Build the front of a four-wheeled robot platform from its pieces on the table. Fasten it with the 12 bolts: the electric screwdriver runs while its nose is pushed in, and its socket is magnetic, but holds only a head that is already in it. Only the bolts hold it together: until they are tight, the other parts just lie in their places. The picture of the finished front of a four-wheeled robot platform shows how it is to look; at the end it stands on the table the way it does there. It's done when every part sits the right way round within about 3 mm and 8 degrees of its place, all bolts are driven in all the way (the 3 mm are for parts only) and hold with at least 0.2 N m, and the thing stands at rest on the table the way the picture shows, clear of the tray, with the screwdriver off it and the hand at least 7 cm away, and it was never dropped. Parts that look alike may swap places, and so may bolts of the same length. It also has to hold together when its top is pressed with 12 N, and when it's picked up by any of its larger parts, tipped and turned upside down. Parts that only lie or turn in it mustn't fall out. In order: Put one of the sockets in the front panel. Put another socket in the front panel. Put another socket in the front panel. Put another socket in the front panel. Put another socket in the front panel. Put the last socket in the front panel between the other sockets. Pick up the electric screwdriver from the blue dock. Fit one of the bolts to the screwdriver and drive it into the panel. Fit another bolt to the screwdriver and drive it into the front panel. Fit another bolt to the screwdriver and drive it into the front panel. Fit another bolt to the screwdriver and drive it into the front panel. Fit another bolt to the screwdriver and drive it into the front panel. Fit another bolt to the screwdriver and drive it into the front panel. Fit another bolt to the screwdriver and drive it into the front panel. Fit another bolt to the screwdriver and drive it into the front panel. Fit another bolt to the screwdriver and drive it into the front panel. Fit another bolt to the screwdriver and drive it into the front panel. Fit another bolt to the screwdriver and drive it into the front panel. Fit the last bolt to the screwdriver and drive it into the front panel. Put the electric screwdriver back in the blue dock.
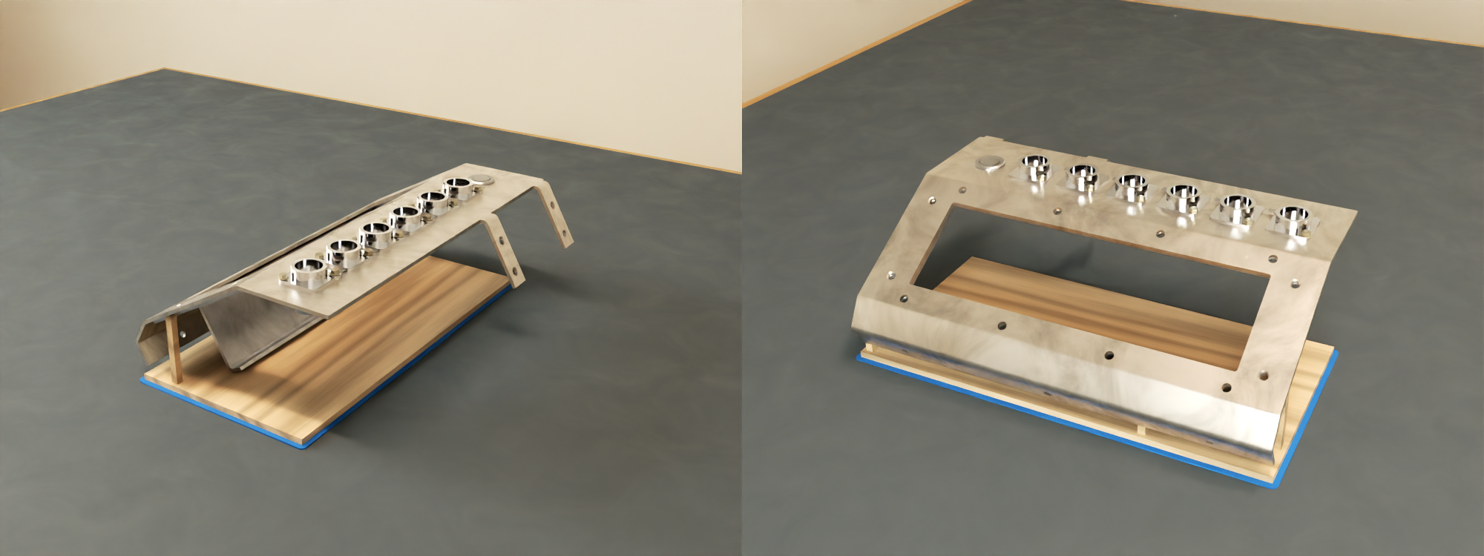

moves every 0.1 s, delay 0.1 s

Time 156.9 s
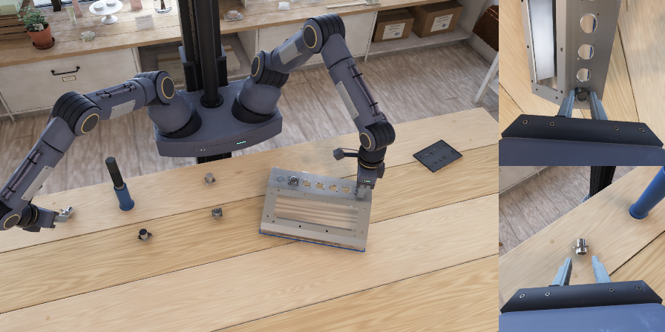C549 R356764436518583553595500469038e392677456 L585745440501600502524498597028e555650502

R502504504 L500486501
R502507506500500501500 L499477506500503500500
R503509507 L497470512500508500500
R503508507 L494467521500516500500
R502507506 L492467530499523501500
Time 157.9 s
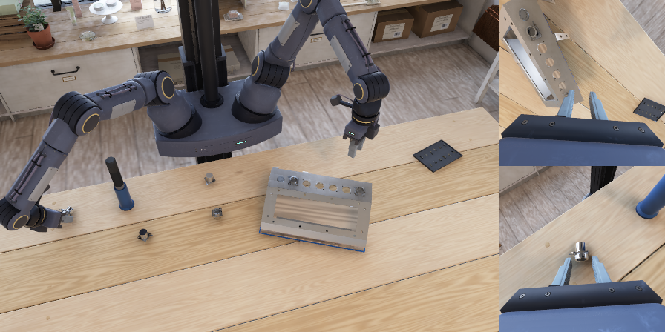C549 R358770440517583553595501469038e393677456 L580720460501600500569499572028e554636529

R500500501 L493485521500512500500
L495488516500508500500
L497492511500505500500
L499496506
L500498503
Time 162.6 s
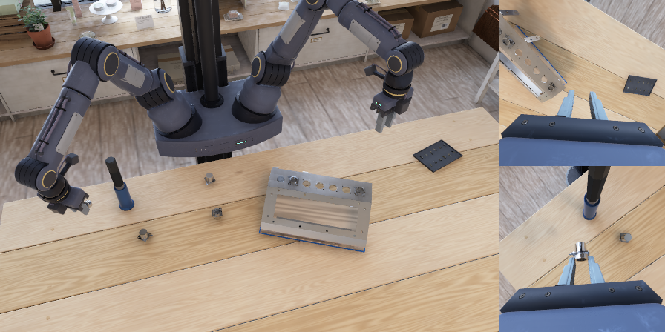C549 R387738422508597523595499469024e410647474 L600708468500600500583500556028e557636532

R548482483486499503500e518482521
R550486486486500503500
R551489489486500503500
R550491493487499503500
R551491495487499503500
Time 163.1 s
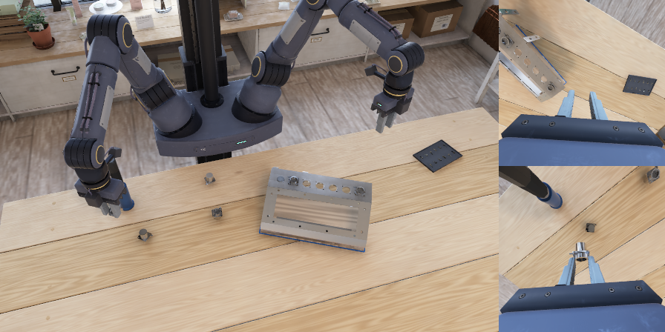C549 R413730413501600497595498470023e419638486 L601708468500600500583500556028e557636532

R552493498488499503500
R552496500488499503500
R552498502489500502500
R553498504489500502500
R553499504490499502500
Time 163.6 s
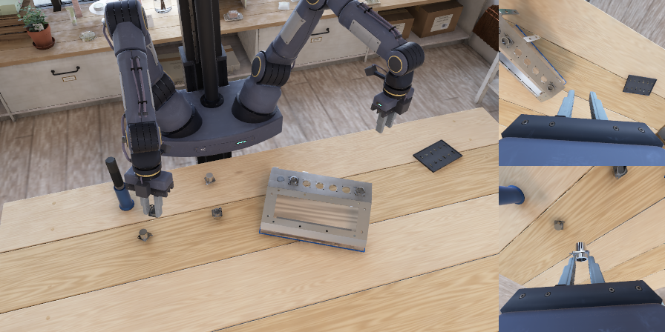C549 R441727411495597475596498472023e429634494 L601708468500600500583500556028e557636532

R554500504491499503500e540502510
R552500504492499503500
R554499505492499502500
R553499506492499501500
R552499507493500501500
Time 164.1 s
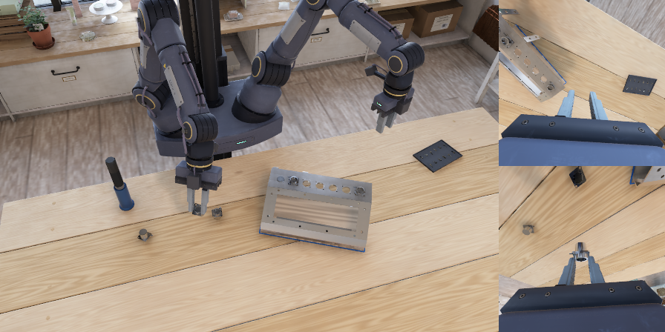C549 R471727413490591459596499474023e449635499 L601708468500600500583500556028e557636532

R552499510494500502500
R552499513495499502500
R550500516496499501500
R549501519496499501500
R548500523496499501500
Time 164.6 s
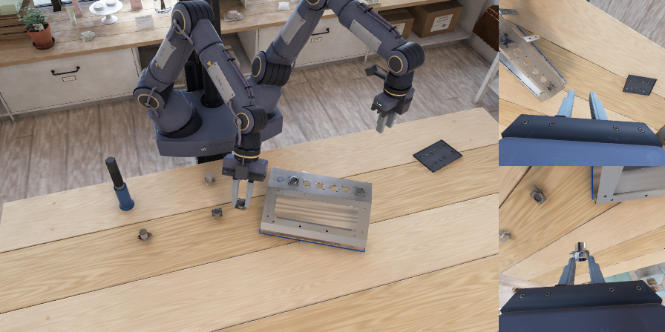C549 R499727418487586450597499474023e469641506 L601708468500600500583500556028e557636532

R548498526
R546497529498499500500
R542498532
R539500533499500500500
R539502533499500501500
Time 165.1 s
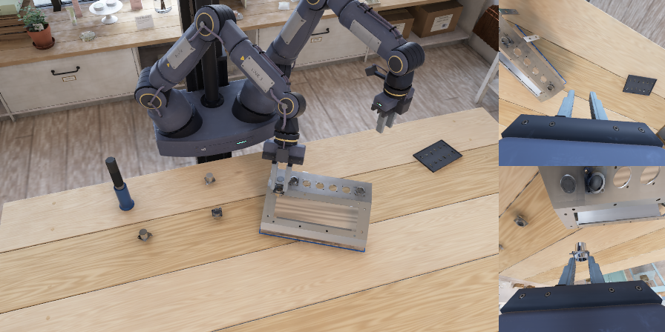C549 R525727431487583446597500476023e482649515 L601708468500600500583500556028e557636532

R535506530
R532509527500499500500
R525512521
R516514514
R508515508
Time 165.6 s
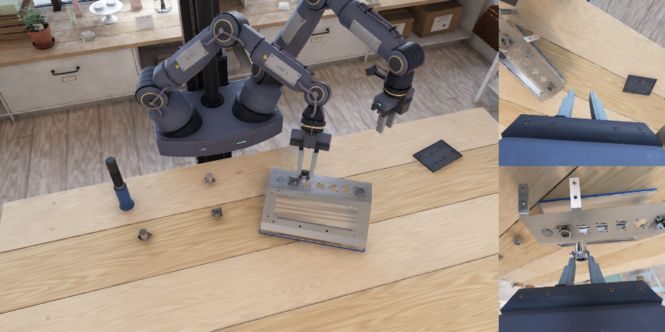C549 R544731446486582445597501476023e491658521 L601708468500600500583500556028e557636532

R502513503
R499509501
hold
hold
hold
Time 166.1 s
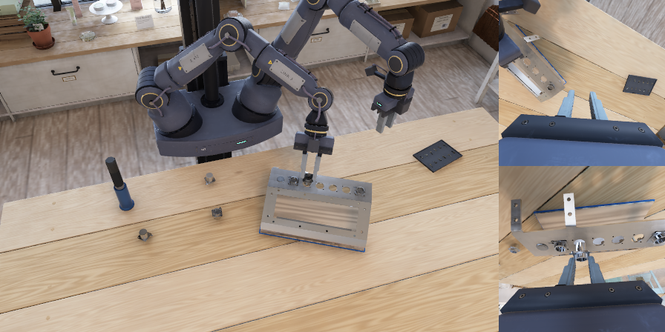C549 R547737448486582445597500476023e494661521 L601708468500600500583500556028e557636532

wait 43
R498499501501500500500
R497500501503499499500
R497500500504498499500
R498501500503499499500
R499502501
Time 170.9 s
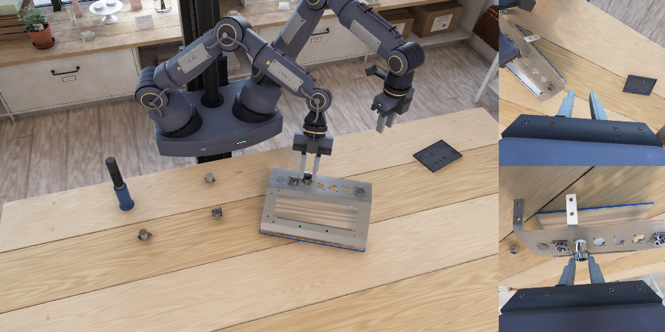C549 R546738447488585448598501478023e493660520 L601708468500600500583500556028e557636532

R499502501
R498502500499500500500
R498501500498500500500
R499500500496500501500
R499499501494500501500
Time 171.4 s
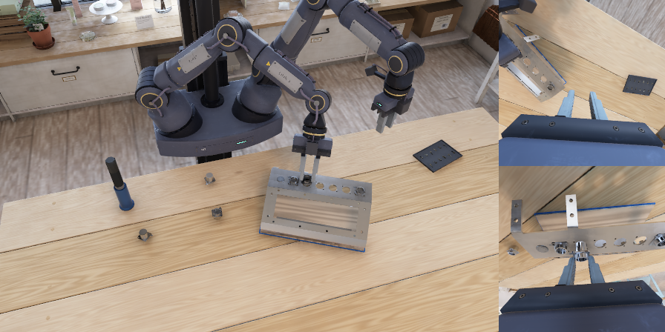C549 R546739447488584447597500478023e493660520 L601708468500600500583500556028e557636532

R499498502492500501500
R499498503491500502500
R499499503492500502500
R499499503493500501500
R499499502496500501500
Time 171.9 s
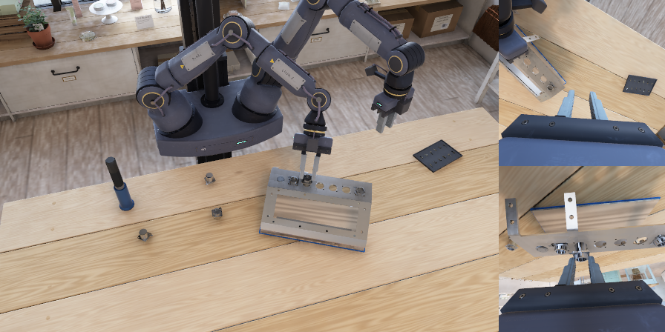C549 R546739448485575436598500478023e496664527 L601708468500600500583500556028e557636532

R498500501
R498501501
R498502502
R498503501
R498504501
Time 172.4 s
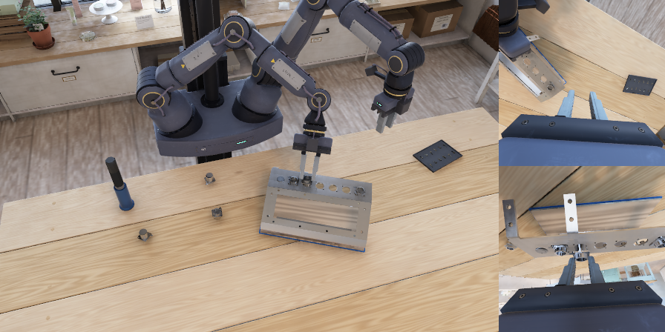C549 R546740448485574434598500478023e497665529 L601708468500600500583500556028e557636532

R498505501
R498505501
R498504501
R498503501
R498503501
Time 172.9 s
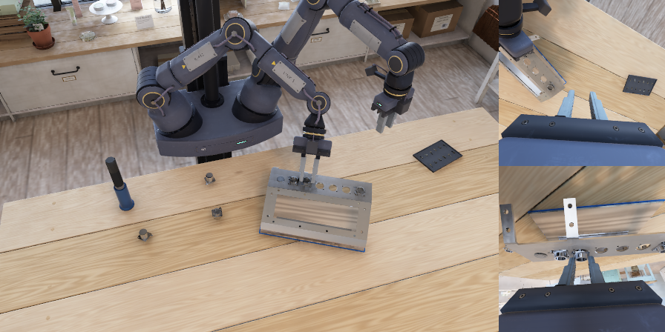C549 R546743448485574434598500478023e497666529 L601708468500600500583500556028e557636532

R498502501
R498501501
R498501501
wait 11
R498500500500500500500
R498500501500500500514
R498500500500500500505
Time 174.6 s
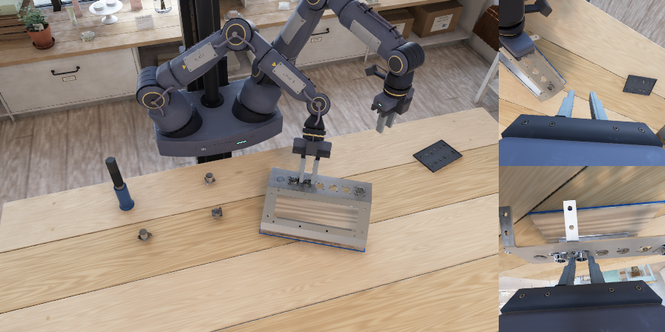C549 R546744448485574434598500478023e498667529 L601708468500600500583500556028e557636532

hold
R499500500
hold
hold
R499499501
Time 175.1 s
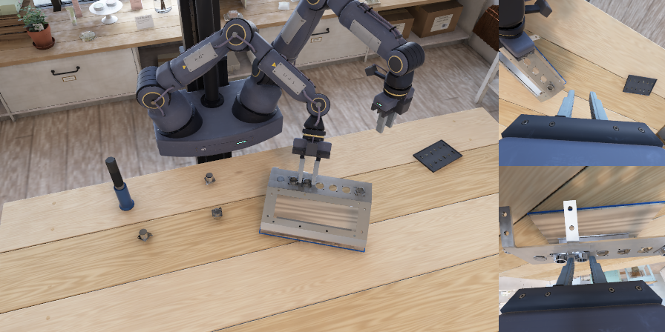C549 R546744448485574434598500478028e498667529 L601708468500600500583500556028e557636532

R499498501
R499497501
hold
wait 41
R498497501 L499497501
R499490503 L498489500
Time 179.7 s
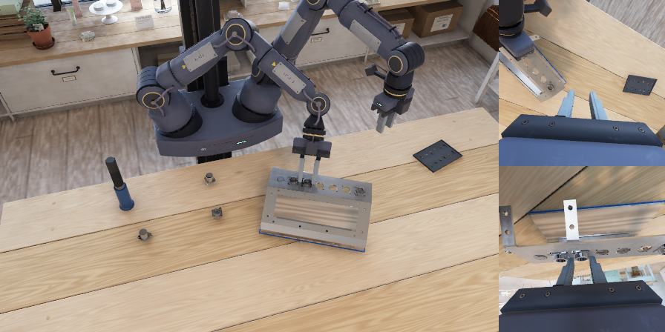C549 R546744448485574434598500478028e498667529 L601708468500600500583500556028e557636532

R496483505 L494482499500501500500
R484482503 L481483497
R469484499500501499500 L467488493500502500500
R457491495500502498500 L456499489500503500500
R451498492500502498509 L452510487500504500510
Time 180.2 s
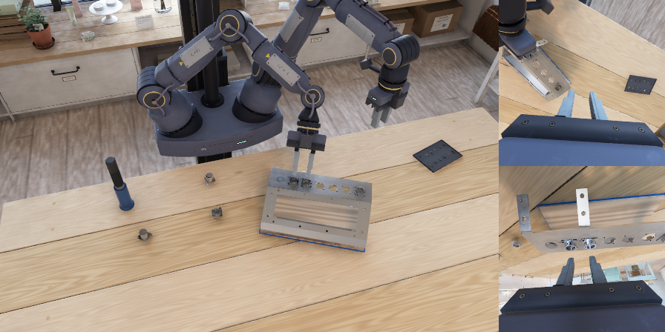C549 R539736449485574434597500477028e492659532 L593701467500600500584500555028e555635535

R448502489501502498500 L450516487500504500500
R448504488502502498500 L449518488500505500500
R451506488503503498500 L450518489500505500500
R449507487504503497500 L450519489500505500500
R450507488505503497500 L450519488500506500500
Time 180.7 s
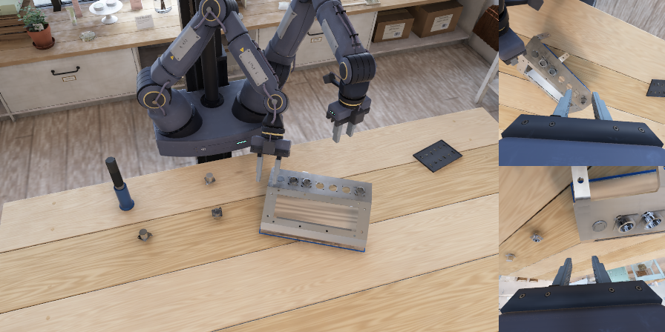C549 R513738444486576437596496474037e482649532 L567710460500600500588499548038e552633535

R449506488506503497500 L450519488500506501500
R448506488508503496500 L449520488499506501500
R448506488509504496500 L451519489499506500500
R447506487510504496500 L449520490500506500500
R449506486511503497500 L450520489500506500500
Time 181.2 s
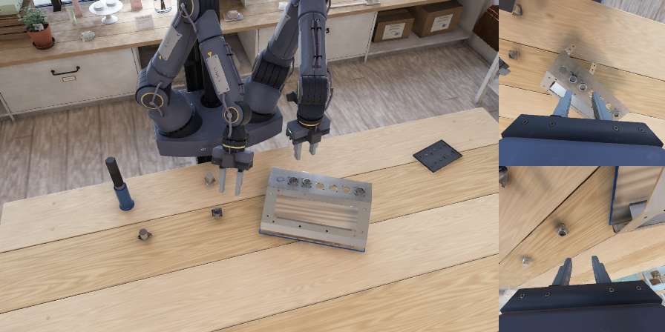C549 R485742437488584448594493467037e468638520 L540721454500600500593500538038e547634527

R450506487512503497500 L450521488499506500500
R450507487512504496500 L449522488499506501500
R451507488513504496500 L451521489500506501500
R450508489514503496500 L451521489500506500500
R451508489513503497500 L451520489500505500500
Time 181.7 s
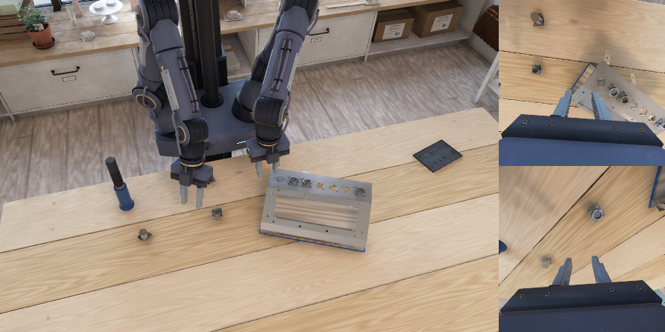C549 R458746430492595469591494460037e443633499 L513733448500600500596500527038e537637513

R451508488513503497500 L451521489499505500500
R453510488513503497500 L453523489499504501500
R456512489512503498500 L455525489500504501500
R463514491510502498500 L462524490500503500500
R470516493508501499500 L469523493499503500500
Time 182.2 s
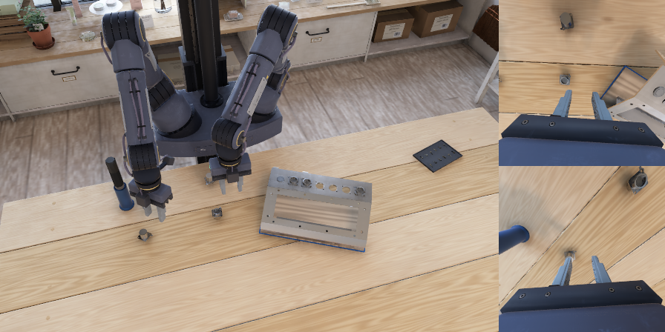C549 R432751424498600492589499454037e426638485 L487745442500600500598500519038e522645499

R480517496504501499500 L480522496
R488518498 L489522498
R494516500 L497519499
R499512501 L501513500
R501506501500500501500 L502506501
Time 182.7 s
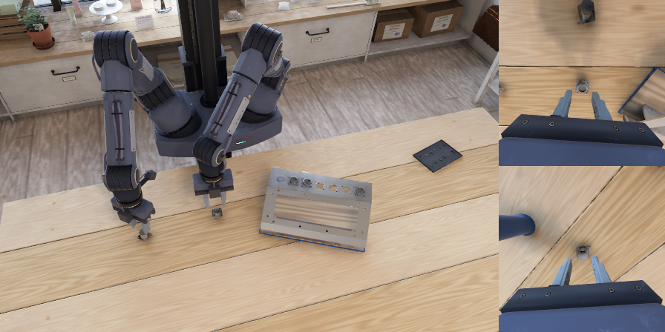C549 R422760422500600500588500453037e422644475 L477758439501600500599500516038e513652491

R501501501 L501501501
hold
hold
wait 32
L500500501
L500503501
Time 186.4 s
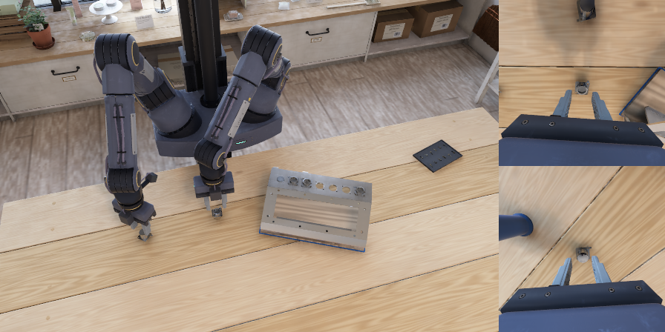C549 R422762422499600500588501453037e423645474 L477759439500600499599500516038e513653491

L500506501
L501510502
L501511502
L501511501
L501509500
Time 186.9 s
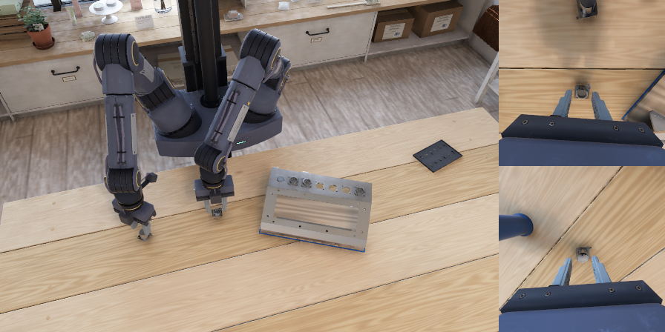C549 R422762422499600500588501453037e423645474 L477764439500600500599500516038e512655489

L500506501
L500503501
L500501501
L501500501
L501500501500500501462
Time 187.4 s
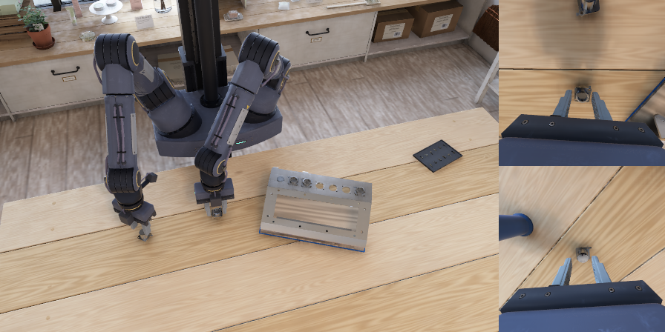C549 R422762422499600500588501453037e423645474 L477767439500600499599500516038e511656488

hold
hold
hold
hold
hold
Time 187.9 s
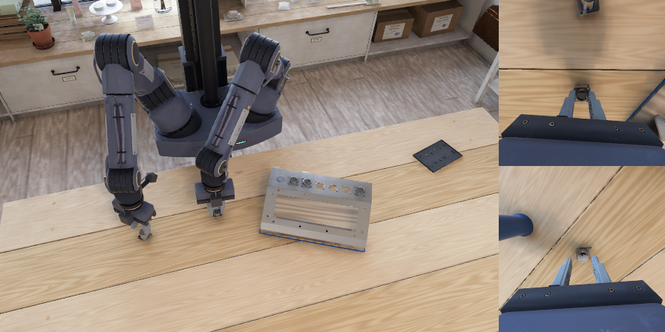C549 R422762422499600500588501453037e423645474 L477767439499600500599501516024e512656488

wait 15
L500498501
L500491501
L500481501
L502469502500499499500
L505460503500496499500
L511454503500491499500
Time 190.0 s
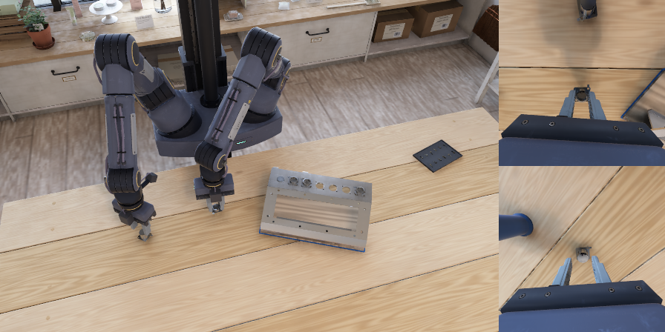C549 R422762422499600500588501453037e423645474 L477759439500600500599500517024e513653491

L518451503500486498500
L526451504499483497500
L533454505499481497500
L540460506499480497500
L545468506499479496500
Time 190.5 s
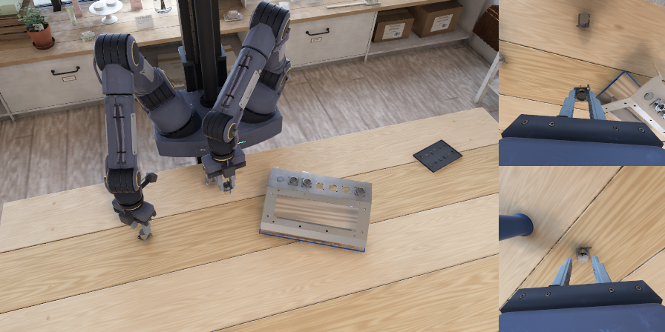C549 R422762422499600500588501453037e423645474 L488734441504600499591497542024e520641504

L550477507498477496500
L551485507497477497500
L554492507497478497500
L554497507497478496500
L554500507497478496500
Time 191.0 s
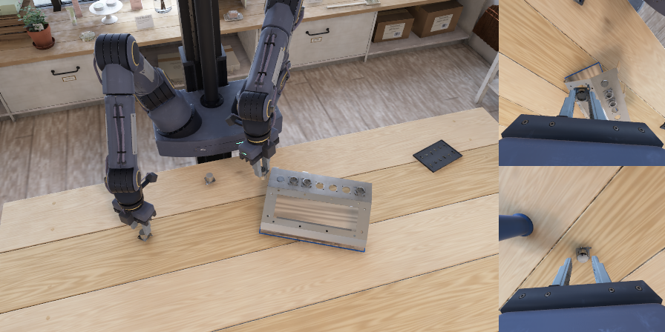C549 R422762422499600500588501453037e423645474 L515723443510599497566495575024e529635515

L554503507497479497500
L553505507496481497500
L551507508496483497500
L543511507497487498500
L536517505498490499500
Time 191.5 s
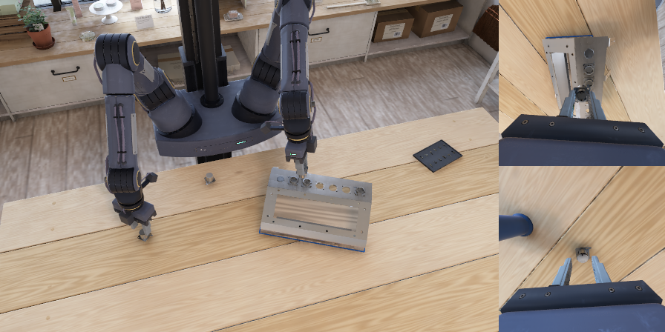C549 R422762422499600500588501453037e423645474 L544726446517599496533498594024e536634519

L523521503499494499500
L512522502499497499500
L505519502
L502514502
L500507501
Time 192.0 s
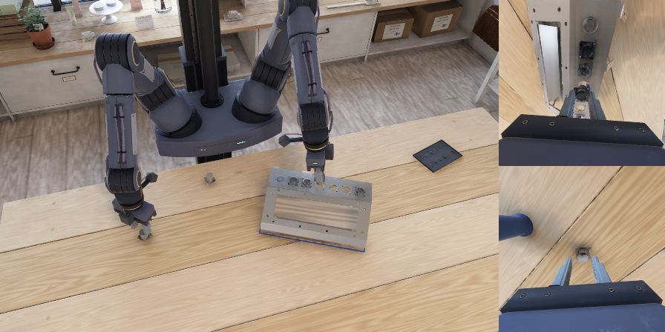C549 R422762422499600500588501453037e423645474 L555737447519598496523500597024e538636515

hold
hold
hold
L500499501
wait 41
L500499501500501500500
L501500502500505500500
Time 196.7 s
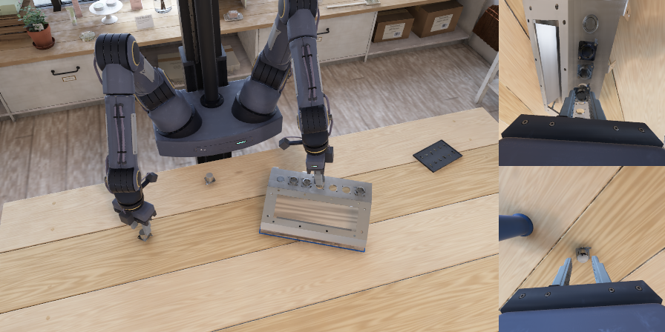C549 R422762422499600500588501453037e423645474 L555739447518598496523500597024e537637514

L501501502500508500500
L501501502499508500500
L501501502499506500500
L501501502
L500502501
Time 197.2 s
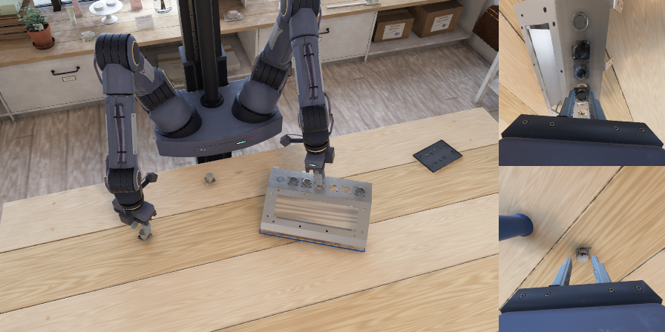C549 R422762422499600500588501453037e423645474 L556740448518598493534500594024e539636515

L499501501501500501500
L499501501501500503500
L499500501501500505500
L500500501502500506500
L501500501503500508500
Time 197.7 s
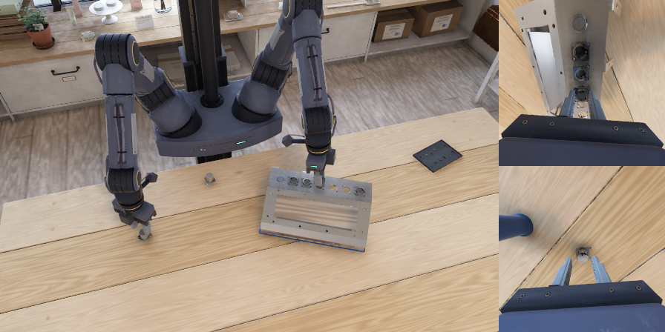C549 R422762422499600500588501453037e423645474 L556741448513599495535500594024e541637514

L501500500503500508500
L501499501502500507500
L501499501501500505500
L501500501501500503500
L501501501
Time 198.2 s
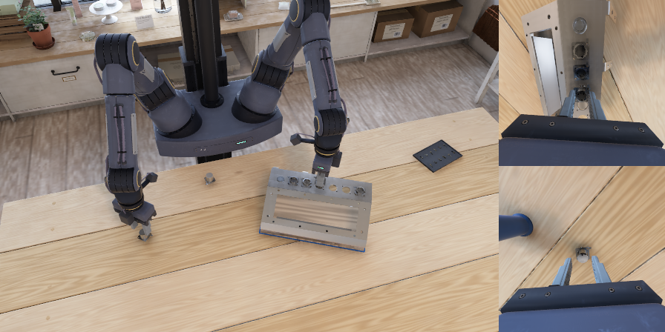C549 R422762422499600500588501453037e423645474 L556741447500600499535501594024e545639513

L501502501
L501503501
L501503501
L501504501
L501505501
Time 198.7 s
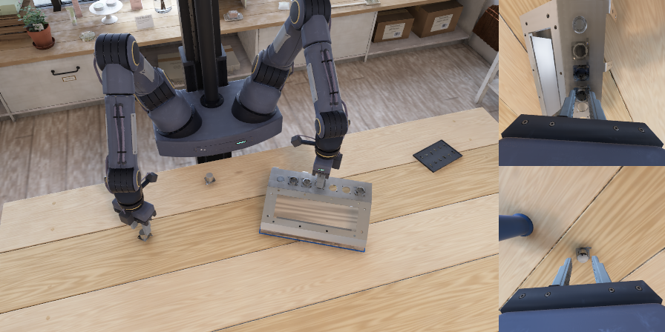C549 R422762422499600500588501453037e423645474 L556743447500600500535500594024e546640512

L501505501
L501504501
L501503501
L501502501
L501502501
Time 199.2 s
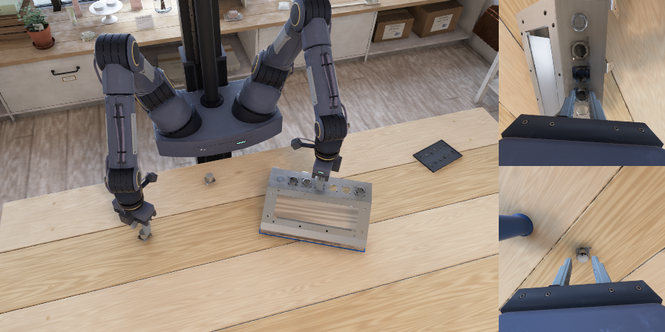C549 R422762422499600500588501453037e423645474 L556745447500600500535500594024e546641510

hold
L501501501
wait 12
L500501501500500499514
L500502501500500500504
L500502501500500500500
hold
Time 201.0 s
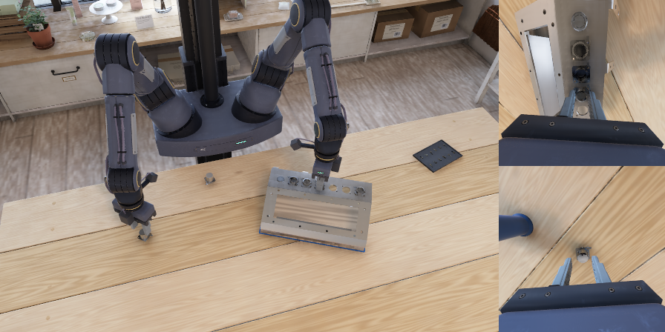C549 R422762422499600500588501453037e423645474 L556745447500600500535500594024e546641510

L500501501
hold
L500497501
L500496501
hold
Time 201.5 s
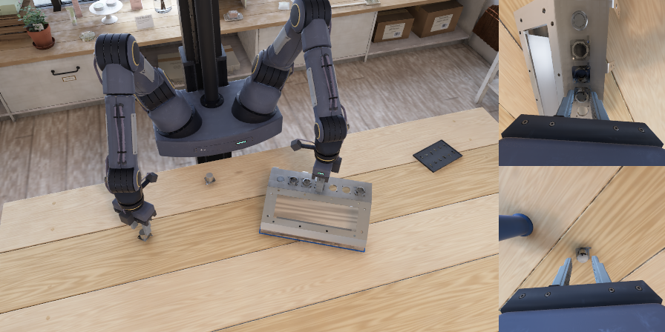C549 R422762422499600500588501453037e423645474 L557746447500600500535500594031e546641510

hold
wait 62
R500502501
R501505501
R501508502500500499500
R501510502
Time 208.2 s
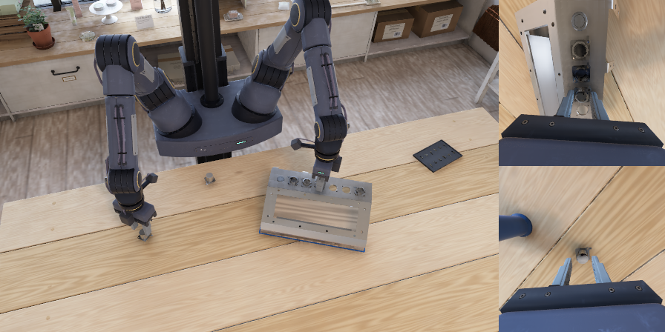C549 R422763422499600500588501453037e423646473 L557745447500600500535500594031e546641510

R501511501
R501509501
R500506500
R500504501
hold
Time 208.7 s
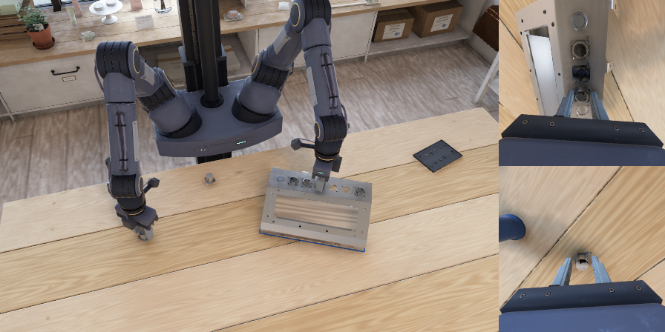C549 R423769422500600500588500453037e423648470 L557745447500600500535500594031e546641510

R500500501
R500499500500500500462
hold
hold
hold
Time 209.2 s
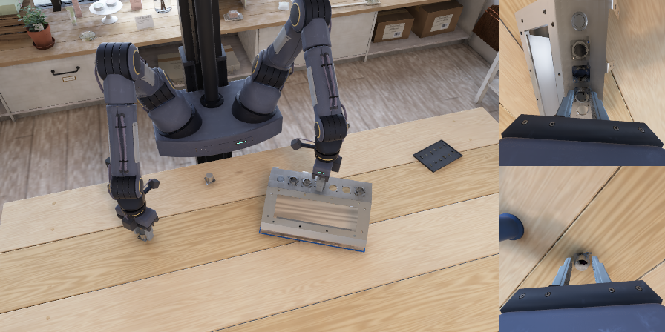C549 R423769422500600501588500453037e423648470 L557745447500600500535500594031e546641510

hold
hold
hold
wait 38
R500493501 L500495501
R500485501 L500490502
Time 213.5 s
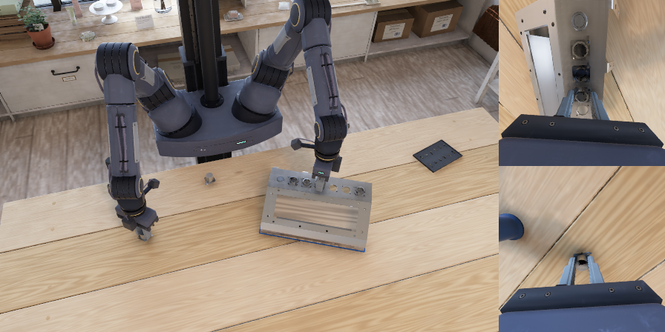C549 R423769422500600501588501453022e423648470 L557745447500600500535500594031e546641510

R504475501500499498500 L499484502
R509467502501498495500 L497479502499499502500
R521463505503495486500 L490475501498496508500
R534463509505491477500 L483473498497492514507
R544465511506489468500 L476474496497489520500
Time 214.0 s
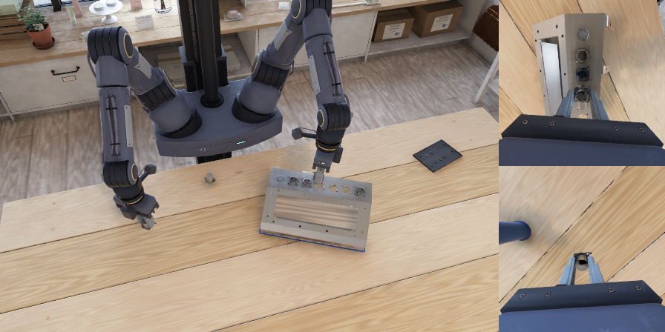C549 R429754423514599504590489458022e418643478 L554735447492600498531504595031e547638515

R550468512506487462500 L471475496496487526500
R553471512504487457500 L468476496497486529500
R553475512502487455500 L467478496499486530500
R551477511500489454500 L467480495500487531500
R550477511499491454500 L467482495501487531500
